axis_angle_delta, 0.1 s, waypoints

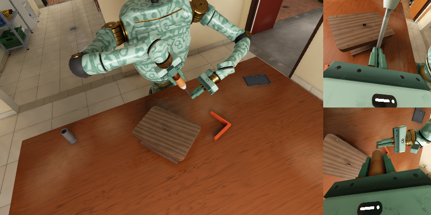R 419 -48 313, 0 42 -91, 0 91 42, 34. L 420 29 172, -1 -86 -51, -100 0 0, 3. Base. Camera 988 -295 840, -64 17 -75, 37 92 -11

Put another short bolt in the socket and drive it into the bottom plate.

right position: 0.0 0.1 -0.1; rotation: 0.87 0.43 -0.22 0.3; gripper: 2.4
left position: -0.1 0.1 -0.4; rotation: -0.96 -0.26 0.14 0.7; gripper: 0.4
base: 0.0 0.0 0.0
